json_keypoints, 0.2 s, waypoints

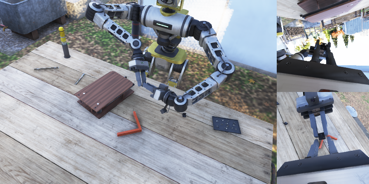R 459 56 205, 57 52 -64, 82 -30 48, 29. L 465 85 214, -28 -95 -12, 83 -30 47, 19. Base. Camera 1190 372 921, -65 -30 -70, -46 88 6
{"right": {"points": [390.9, -6.3, 282.6, 438.4, 63.1, 193.5, 479.1, 48.2, 217.3]}, "left": {"points": [497.8, 199.6, 227.5, 480.9, 79.3, 222.8, 448.5, 90.9, 204.2]}, "base": [0.0, 0.0, 0.000]}

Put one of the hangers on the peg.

{"right": {"points": [384.3, -13.2, 291.5, 431.9, 56.2, 202.5, 472.5, 41.3, 226.3]}, "left": {"points": [497.8, 199.6, 227.8, 478.0, 80.3, 221.5, 451.3, 89.9, 206.2]}, "base": [-0.2, 0.0, 0.000]}
